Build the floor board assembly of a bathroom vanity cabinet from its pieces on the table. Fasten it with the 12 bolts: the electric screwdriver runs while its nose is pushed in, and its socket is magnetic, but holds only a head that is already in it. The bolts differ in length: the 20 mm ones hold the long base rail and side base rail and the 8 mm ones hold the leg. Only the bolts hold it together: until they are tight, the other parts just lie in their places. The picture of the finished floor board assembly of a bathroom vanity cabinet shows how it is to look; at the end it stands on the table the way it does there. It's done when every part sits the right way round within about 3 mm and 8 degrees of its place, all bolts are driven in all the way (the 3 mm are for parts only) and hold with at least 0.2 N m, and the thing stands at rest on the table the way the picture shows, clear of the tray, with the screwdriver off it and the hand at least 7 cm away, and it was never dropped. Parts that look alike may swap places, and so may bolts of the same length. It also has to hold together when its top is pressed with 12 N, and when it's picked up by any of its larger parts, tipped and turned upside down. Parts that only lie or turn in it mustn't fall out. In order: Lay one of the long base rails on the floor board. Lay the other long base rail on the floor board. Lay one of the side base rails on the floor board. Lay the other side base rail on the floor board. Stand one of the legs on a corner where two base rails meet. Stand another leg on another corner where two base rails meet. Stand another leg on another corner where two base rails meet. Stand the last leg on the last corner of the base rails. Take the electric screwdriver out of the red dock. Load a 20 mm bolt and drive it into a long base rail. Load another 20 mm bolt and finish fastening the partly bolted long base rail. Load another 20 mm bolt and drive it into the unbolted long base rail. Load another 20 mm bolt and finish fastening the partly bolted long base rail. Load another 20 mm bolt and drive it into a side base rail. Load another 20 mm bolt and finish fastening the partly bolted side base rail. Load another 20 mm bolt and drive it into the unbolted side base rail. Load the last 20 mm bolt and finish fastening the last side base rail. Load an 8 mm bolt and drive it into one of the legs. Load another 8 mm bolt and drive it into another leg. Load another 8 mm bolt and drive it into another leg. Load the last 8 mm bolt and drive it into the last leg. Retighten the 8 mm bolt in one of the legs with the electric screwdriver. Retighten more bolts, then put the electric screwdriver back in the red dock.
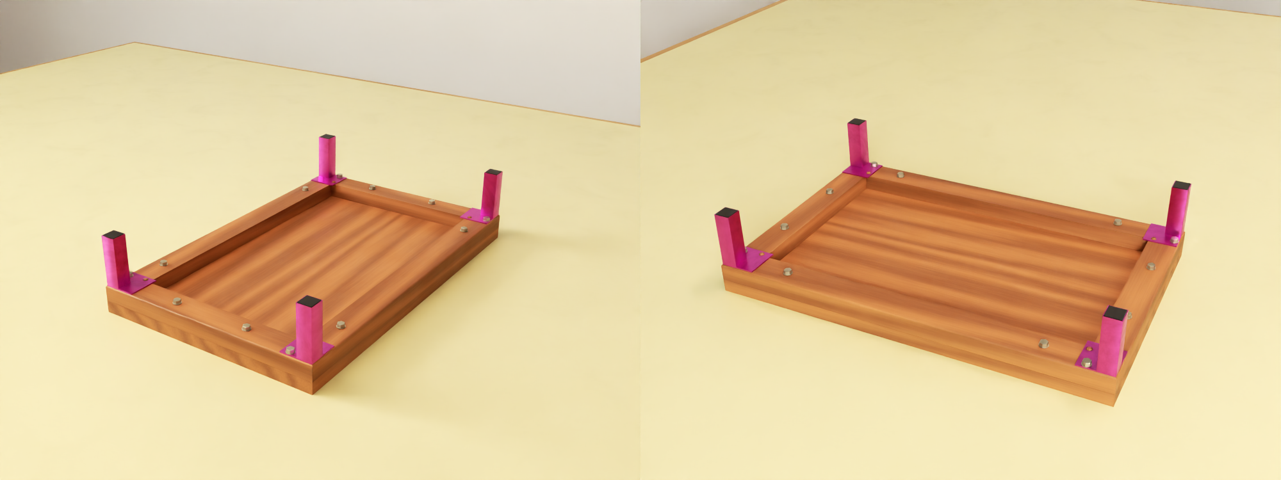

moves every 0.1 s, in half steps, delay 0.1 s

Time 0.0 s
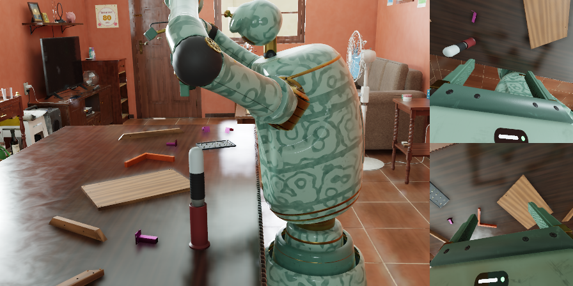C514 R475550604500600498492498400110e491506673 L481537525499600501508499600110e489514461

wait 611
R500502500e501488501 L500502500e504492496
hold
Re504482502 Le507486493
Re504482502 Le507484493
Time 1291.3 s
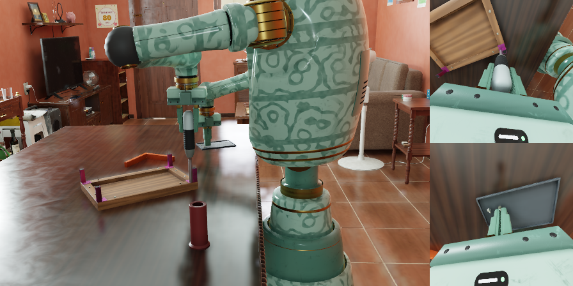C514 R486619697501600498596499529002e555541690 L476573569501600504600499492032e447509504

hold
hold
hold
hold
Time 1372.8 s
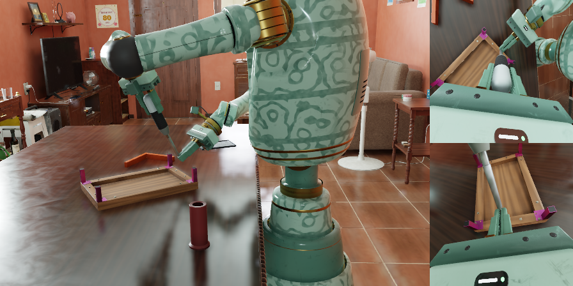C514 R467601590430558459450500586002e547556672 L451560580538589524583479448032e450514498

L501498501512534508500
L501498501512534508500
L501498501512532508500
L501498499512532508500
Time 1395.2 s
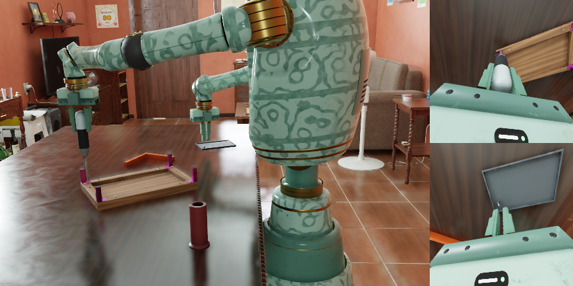C514 R485611686502600498595498531008e555537691 L395573579501600504600499493032e450512533

hold
hold
hold
hold
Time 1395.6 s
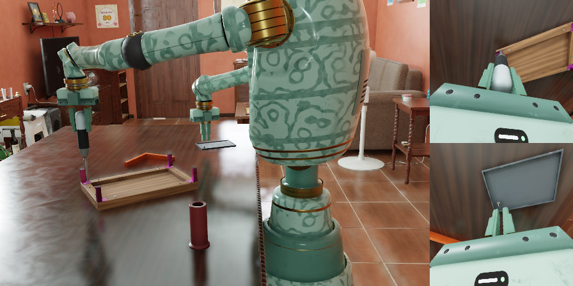C514 R485611686502600498595499531008e555537691 L394573579501600504600499493032e450512533

hold
hold
hold
hold
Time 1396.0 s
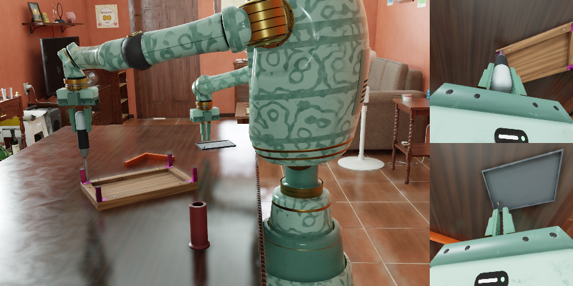C514 R485611686502600498595498531008e555537691 L394573579501600504600499493032e450512533

hold
L501510499
L501512499
hold
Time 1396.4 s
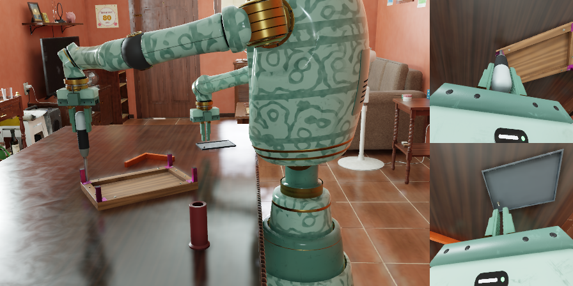C514 R485611686502600498595498531008e555537691 L394573579501600504600499493032e450513533

hold
hold
hold
hold
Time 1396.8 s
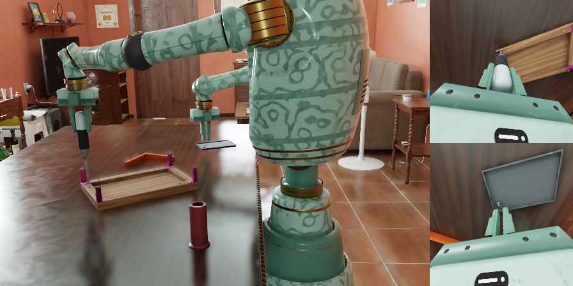C514 R485611686502600498595499531008e555537691 L395573579501600504600499493032e450513533

hold
hold
hold
hold
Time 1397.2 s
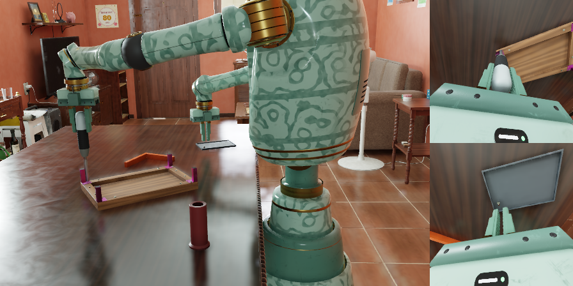C514 R485611686502600498595499531008e555537691 L395573579501600504600499493032e450513533

hold
hold
hold
hold
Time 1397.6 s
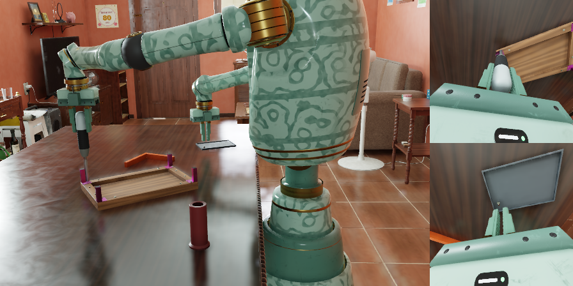C514 R485611686502600498595499531008e555537691 L395573579501600504600499493032e450513533

hold
hold
hold
hold
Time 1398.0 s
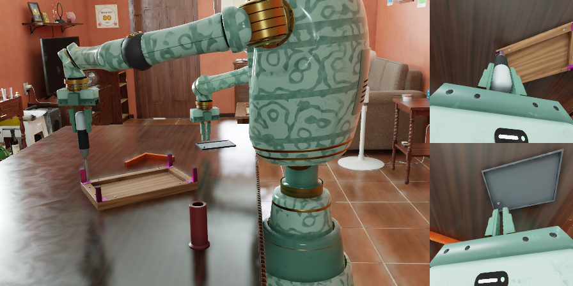C514 R485611686502600498595499531008e555537691 L395573579501600504600499493032e450513533

hold
hold
hold
hold
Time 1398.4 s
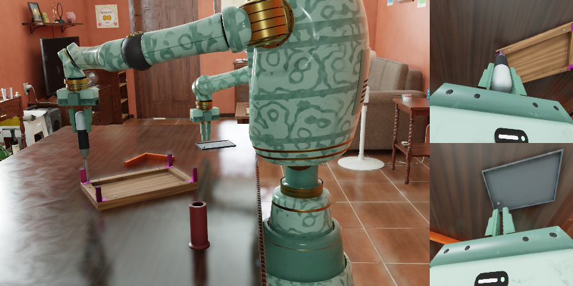C514 R485611686502600498595499531008e555537691 L395573579501600504600499493032e450513533

hold
hold
hold
hold
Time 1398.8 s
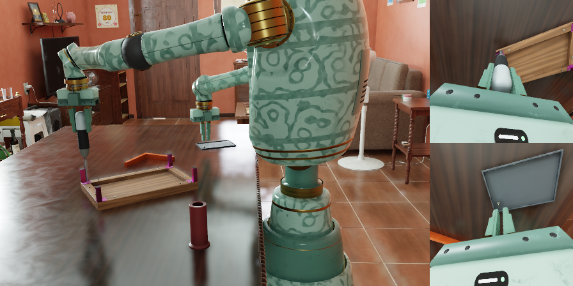C514 R485611686502600498595499531008e555537691 L395573579501600504600499493032e450513533

hold
hold
hold
hold
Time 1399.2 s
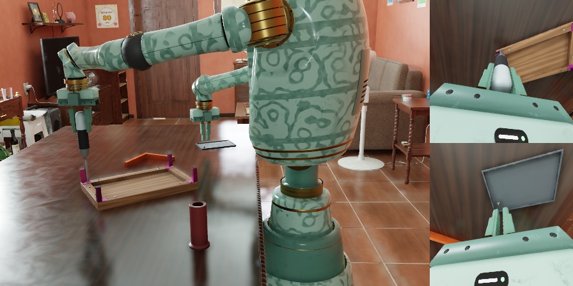C514 R485611686502600498595499531008e555537691 L395573579501600504600499493032e450513533

hold
hold
hold
hold
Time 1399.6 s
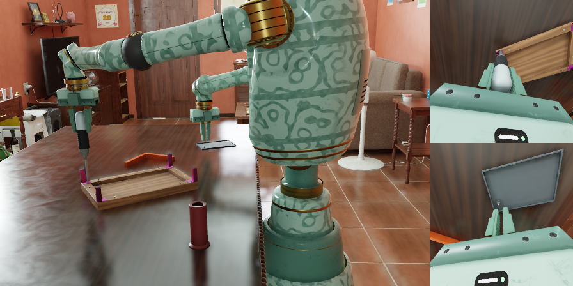C514 R485611686502600498595499531008e555537691 L395573579501600504600499493032e450513533

hold
hold
hold
hold
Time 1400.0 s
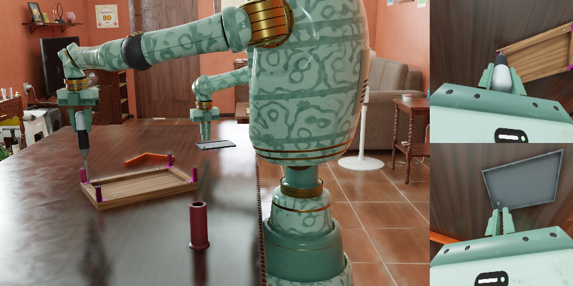C514 R485611686502600498595499531008e555537691 L395573579501600504600499493032e450513533

hold
hold
hold
hold
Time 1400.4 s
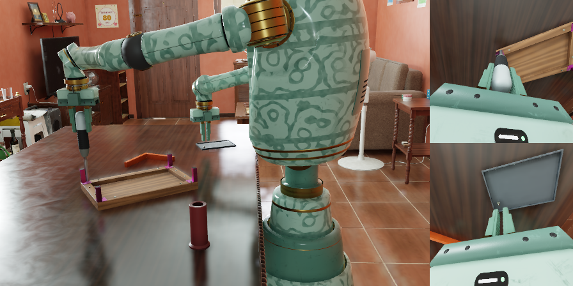C514 R485611686502600498595499531008e555537691 L395573579501600504600499493032e450513533

hold
hold
hold
hold
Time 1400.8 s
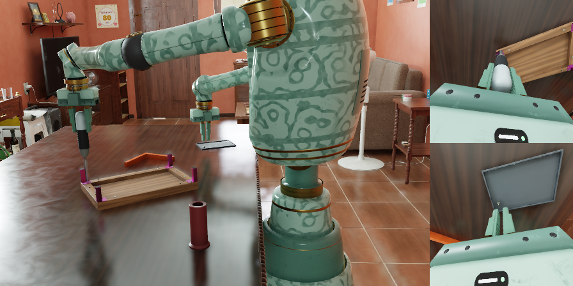C514 R485611686502600498595499531008e555537691 L395573579501600504600499493032e450513533

hold
hold
hold
hold
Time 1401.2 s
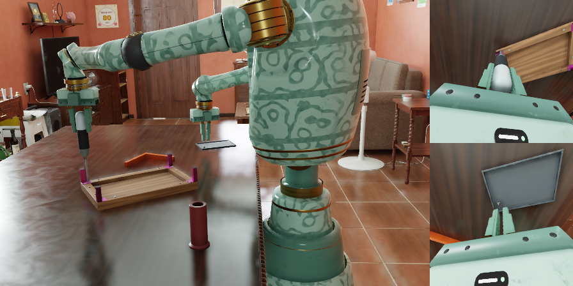C514 R485611686502600498595499531008e555537691 L395573579501600504600499493032e450513533

hold
hold
hold
hold
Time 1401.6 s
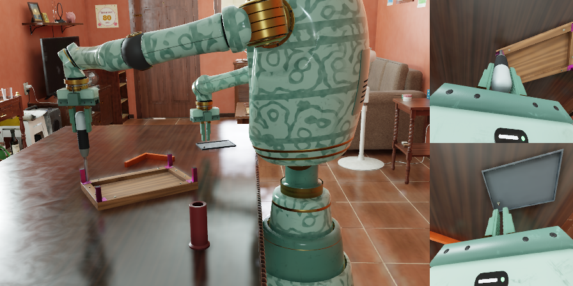C514 R485611686502600498595499531008e555537691 L395573579501600504600499493032e450513533

hold
hold
hold
hold
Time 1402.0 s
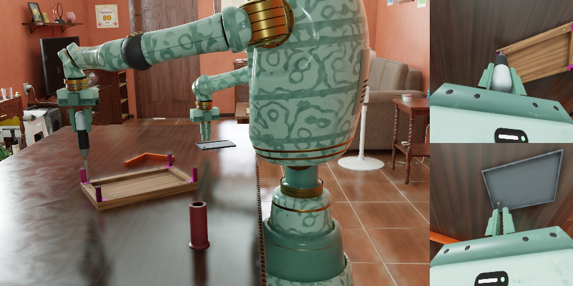C514 R485611686502600498595499531008e555537691 L395573579501600504600499493032e450513533

hold
hold
hold
hold
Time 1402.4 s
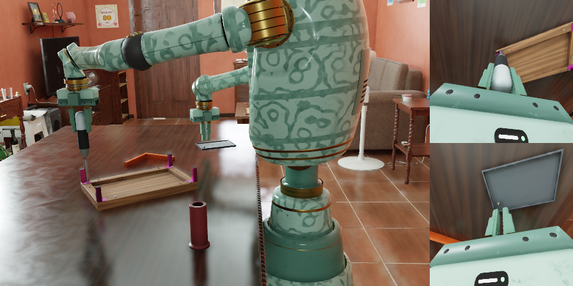C514 R485611686502600498595499531008e555537691 L395573579501600504600499493032e450513533

hold
hold
hold
hold
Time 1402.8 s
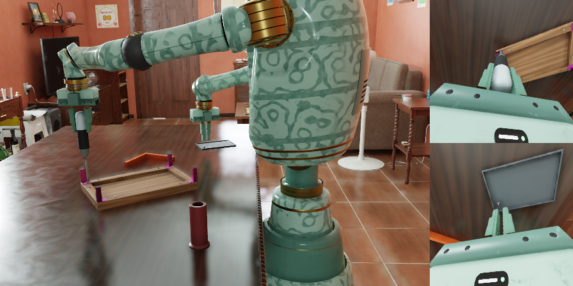C514 R485611686502600498595499531008e555537691 L395573579501600504600499493032e450513533

hold
hold
hold
hold
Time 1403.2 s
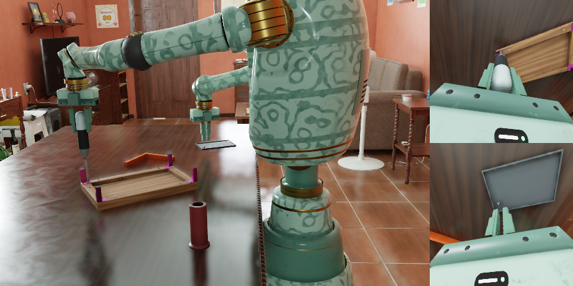C514 R485611686502600498595499531008e555537691 L395573579501600504600499493032e450513533

hold
hold
hold
hold
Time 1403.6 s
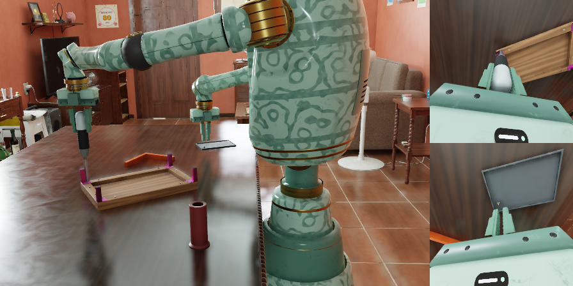C514 R485611686502600498595499531008e555537691 L395573579501600504600499493032e450513533

hold
hold
hold
hold
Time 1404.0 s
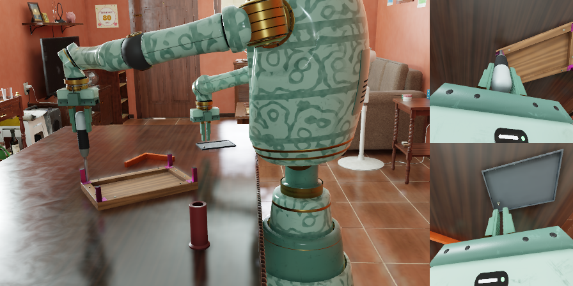C514 R485611686502600498595499531008e555537691 L395573579501600504600499493032e450513533

hold
hold
hold
hold
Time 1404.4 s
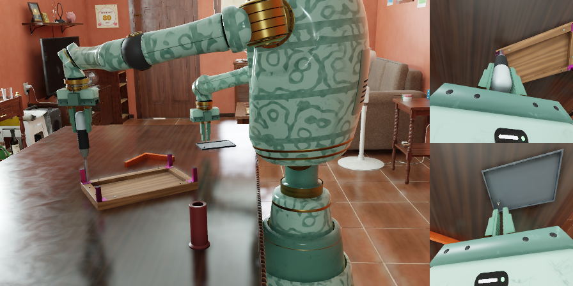C514 R485611686502600498595499531008e555537691 L395573579501600504600499493032e450513533

hold
hold
hold
hold
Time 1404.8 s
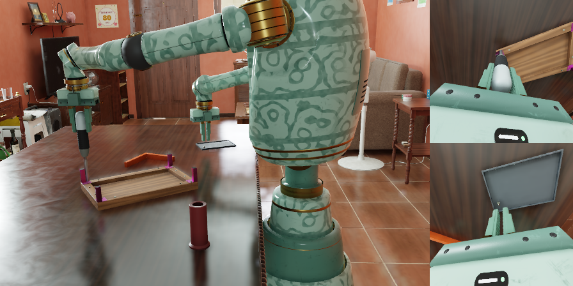C514 R485611686502600498595499531008e555537691 L395573579501600504600499493032e450513533

hold
hold
hold
hold
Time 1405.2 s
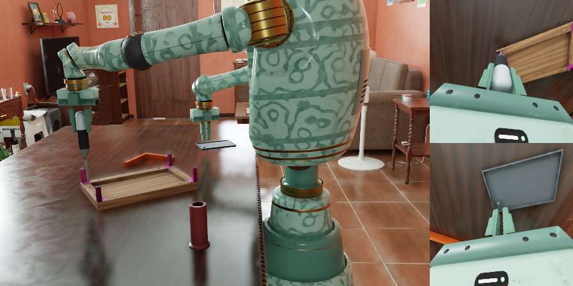C514 R485611686502600498595499531008e555537691 L395573579501600504600499493032e450513533

hold
hold
hold
hold
